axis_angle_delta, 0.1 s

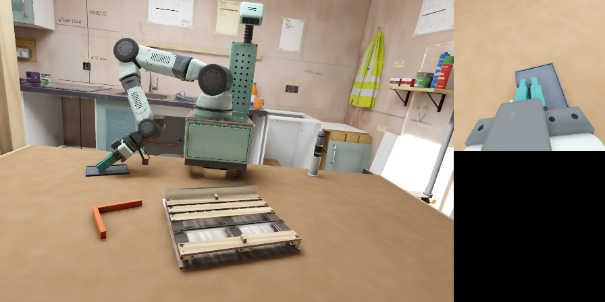R 113 -426 785, 25 -72 -64, -95 -33 0, 11. Camera 1062 -43 1160, -96 8 -27, 5 99 11

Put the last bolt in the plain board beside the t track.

position: 0.0 0.0 -0.1
